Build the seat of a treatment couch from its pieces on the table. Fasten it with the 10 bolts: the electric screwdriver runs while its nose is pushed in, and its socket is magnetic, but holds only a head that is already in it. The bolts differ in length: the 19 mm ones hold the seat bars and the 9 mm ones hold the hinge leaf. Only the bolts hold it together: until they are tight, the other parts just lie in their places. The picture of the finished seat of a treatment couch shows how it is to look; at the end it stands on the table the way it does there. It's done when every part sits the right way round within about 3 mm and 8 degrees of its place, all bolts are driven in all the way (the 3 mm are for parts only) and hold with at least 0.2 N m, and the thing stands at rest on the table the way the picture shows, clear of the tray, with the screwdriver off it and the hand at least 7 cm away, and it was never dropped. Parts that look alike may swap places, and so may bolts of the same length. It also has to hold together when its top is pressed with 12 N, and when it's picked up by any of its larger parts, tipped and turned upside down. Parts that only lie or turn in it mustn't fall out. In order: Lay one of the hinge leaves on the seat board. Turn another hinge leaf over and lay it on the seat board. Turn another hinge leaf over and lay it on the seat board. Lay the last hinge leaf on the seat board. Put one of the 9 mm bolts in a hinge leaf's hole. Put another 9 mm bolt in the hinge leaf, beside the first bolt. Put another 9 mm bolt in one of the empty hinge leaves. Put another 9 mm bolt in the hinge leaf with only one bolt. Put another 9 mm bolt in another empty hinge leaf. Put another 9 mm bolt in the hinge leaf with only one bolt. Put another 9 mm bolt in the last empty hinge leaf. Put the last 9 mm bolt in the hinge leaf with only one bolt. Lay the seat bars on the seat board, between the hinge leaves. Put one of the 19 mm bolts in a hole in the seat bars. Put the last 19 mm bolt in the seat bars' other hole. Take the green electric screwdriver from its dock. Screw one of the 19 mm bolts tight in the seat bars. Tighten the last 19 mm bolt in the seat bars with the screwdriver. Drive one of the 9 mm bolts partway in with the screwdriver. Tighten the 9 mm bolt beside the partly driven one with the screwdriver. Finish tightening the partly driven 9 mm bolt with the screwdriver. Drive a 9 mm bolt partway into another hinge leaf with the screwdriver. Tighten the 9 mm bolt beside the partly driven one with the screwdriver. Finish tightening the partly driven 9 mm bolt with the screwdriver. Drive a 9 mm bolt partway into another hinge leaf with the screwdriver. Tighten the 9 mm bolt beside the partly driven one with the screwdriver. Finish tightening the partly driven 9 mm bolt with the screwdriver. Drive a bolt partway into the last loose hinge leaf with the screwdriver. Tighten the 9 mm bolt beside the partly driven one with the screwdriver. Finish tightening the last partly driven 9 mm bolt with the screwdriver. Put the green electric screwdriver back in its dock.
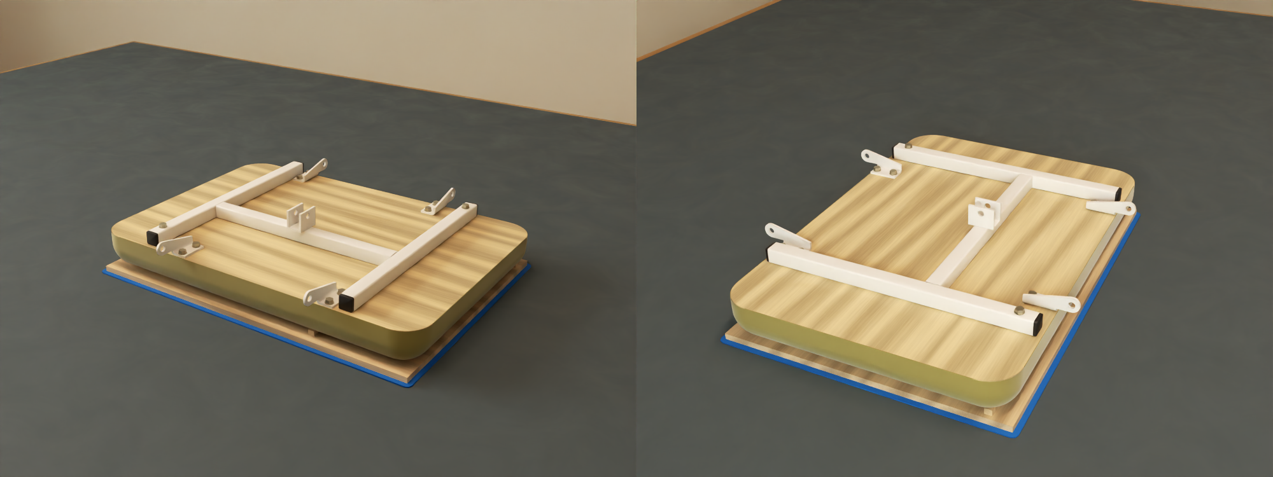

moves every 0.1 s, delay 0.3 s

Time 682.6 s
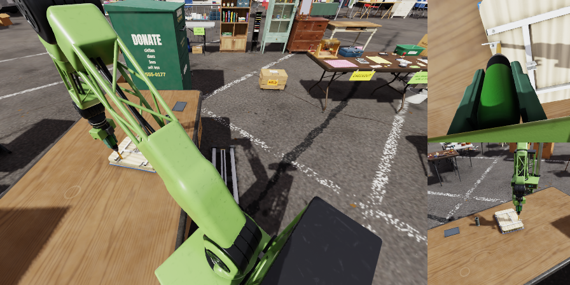C545 R364660405499600499520501598033e423509358

hold
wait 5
R500498500
R500495500
R500492500
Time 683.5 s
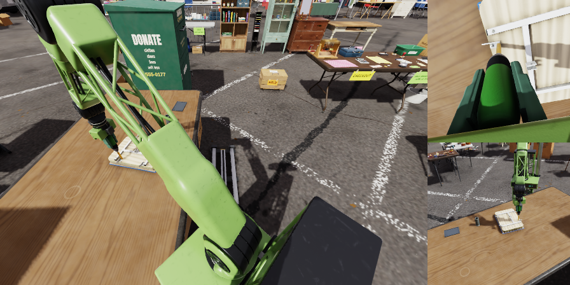C545 R364660405499600499520501598033e423509358

R500489500
R499490500
R498491499
R496493497
